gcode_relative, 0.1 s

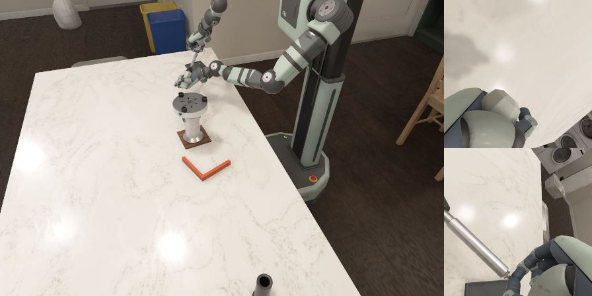R 472 -211 920, -15 -10 -98, 83 -55 -7, 0, tips 15 35 90, 16 45 91, 5 38 53, -9 36 47. L 618 -74 877, 94 -24 23, -18 23 96, 0, tips 31 -51 87, 17 -31 66, 5 -27 63, -7 -24 59. Base. Camera 745 1123 1613, -20 -68 -70, -96 29 -1

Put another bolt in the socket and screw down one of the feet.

T1 G91 G1 X0.6 Y-0.1 Z-0.4 A-1.4 B-1.8 C0.8 S0.0
T2 G91 G1 X0.0 Y-0.3 Z0.0
